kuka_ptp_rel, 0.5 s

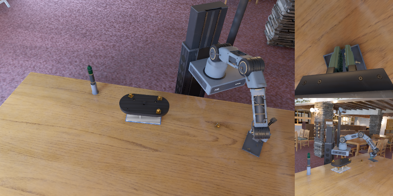R joints 9 62 76 32 70 -144, 549 18 30, -28 54 -79, 89 46 0, 10. Torso joints 480. Base. Camera 969 -854 1088, -63 25 -73, 35 94 1

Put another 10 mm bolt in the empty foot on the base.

PTP_REL {A1 -0.03, A2 1.05, A3 -0.72, A4 -0.39, A5 -0.38, A6 0.23}
